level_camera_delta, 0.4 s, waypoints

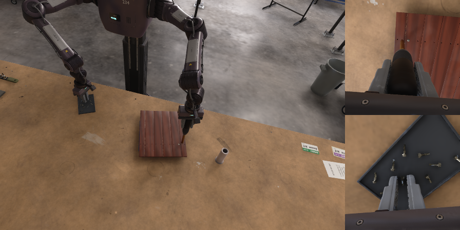R -413 1021 907, 0 100 0, -38 0 -93, 13. L 175 826 621, 1 100 -2, -100 1 -6, 33. Base. Camera 1038, 10 77 63, 99 -12 0

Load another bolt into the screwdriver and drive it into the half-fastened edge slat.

R500501501500500500500 L503501499500500500467 B500500500
